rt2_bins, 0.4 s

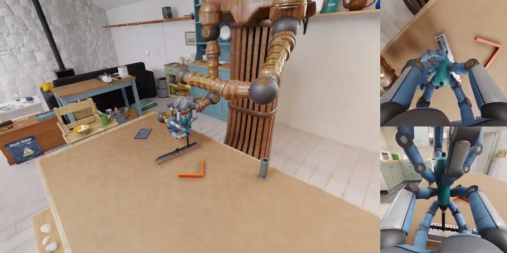R 508 -93 151, 8 100 0, 71 -6 -70, 35, tips 0 -30 177, 28 3 177, 2 25 177, -25 -1 177. L 508 -90 217, -4 -9 -99, -18 98 -8, 29, tips 0 23 177, 24 -2 179, 0 -25 179, -24 0 176. Base. Camera 1161 658 737, -59 -65 -49, -71 70 -7

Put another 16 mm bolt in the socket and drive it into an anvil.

0 128 128 125 128 128 128 228 128 128 128 128 128 128 127 128 128 128 129 128 128 128 125 128 128 128 237 128 128 128 128 127 128 128 128 128 128 128 128 128 128 128
